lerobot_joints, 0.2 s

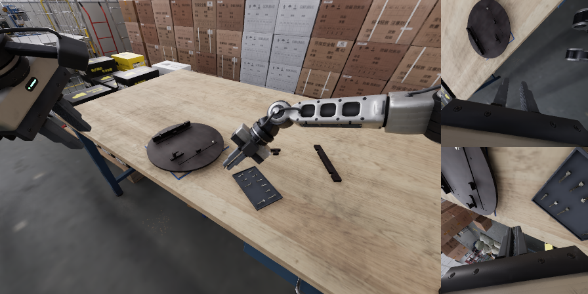R joints 92 48 -111 92 -50 46 52, 482 -127 83, 4 65 -76, -49 -65 -58, 6. L joints 120 51 -91 121 -82 88 -32, 406 162 296, 37 -6 -93, -90 22 -37, 24. Torso joints 343. Base. Head -13 40. Camera 123 -19 466, 75 -17 -64, -22 -97 0
{"right_j1.pos": 92.1, "right_j2.pos": 48.4, "right_j3.pos": -111.1, "right_j4.pos": 91.7, "right_j5.pos": -50.4, "right_j6.pos": 45.9, "right_j7.pos": 51.6, "right_grip.pos": 5, "left_j1.pos": 119.9, "left_j2.pos": 50.8, "left_j3.pos": -91.5, "left_j4.pos": 121.3, "left_j5.pos": -81.6, "left_j6.pos": 88.1, "left_j7.pos": -31.8, "left_grip.pos": 22, "t1.pos": 343.2, "forward.pos": 0.0, "left.pos": 0.0, "turn_left.pos": 0.0, "pan.pos": -12.9, "tilt.pos": 40.0}

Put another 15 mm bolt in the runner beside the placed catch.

{"right_j1.pos": 94.2, "right_j2.pos": 45.7, "right_j3.pos": -112.6, "right_j4.pos": 92.3, "right_j5.pos": -53.2, "right_j6.pos": 43.2, "right_j7.pos": 48.1, "right_grip.pos": 0, "left_j1.pos": 119.9, "left_j2.pos": 50.8, "left_j3.pos": -91.4, "left_j4.pos": 121.3, "left_j5.pos": -81.6, "left_j6.pos": 88.1, "left_j7.pos": -31.8, "left_grip.pos": 22, "t1.pos": 343.0, "forward.pos": 0.3, "left.pos": 0.1, "turn_left.pos": 0.0, "pan.pos": -12.9, "tilt.pos": 40.0}
